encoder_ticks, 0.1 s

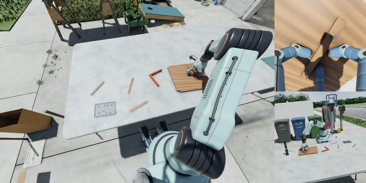R joints 42 47 73 9 52 45, 430 -410 14, 0 0 -100, -4 -100 0, 40, tips 0 -28 132, 24 14 132, -24 14 132. Torso joints 180. Base. Head -14 62. Camera 41 194 650, 46 -11 -88, -24 -97 0
2523,2581,2881,2155,2639,2565,40,0,-28,132,24,14,132,-24,14,132,180,0,0,2048,1889,2753

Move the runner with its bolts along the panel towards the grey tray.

2522,2585,2879,2155,2637,2565,40,0,-28,133,25,14,133,-24,15,133,180,0,0,2048,1887,2752
